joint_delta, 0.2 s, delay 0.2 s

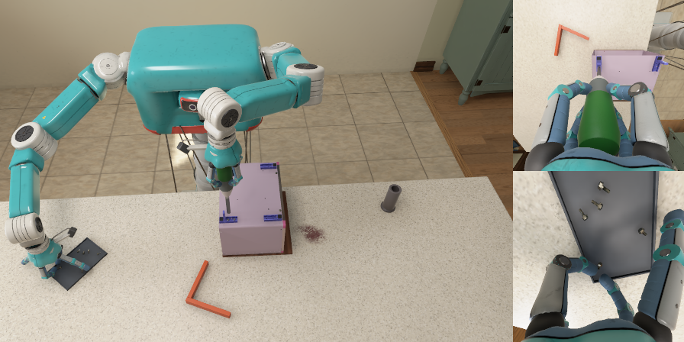R joints 59 54 -51 62 75 -86 24, 563 -426 15, -1 0 -100, 99 -15 -1, 9, tips 0 -11 111, 96 0 109, 0 11 111, -96 0 108. L joints 113 34 -72 60 -72 106 -82, 526 96 353, 0 -1 -100, -71 -71 1, 28, tips 0 23 122, 21 0 123, 0 -19 122, -21 0 122. Torso joints 371. Base. Camera 1139 148 1088, -65 2 -76, 5 100 -1

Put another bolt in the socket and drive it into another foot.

R489494500496492518504501t500500500i500500500m500500500r500500500 L501500500499500501500485t500477488i460494470m499537470r539494470
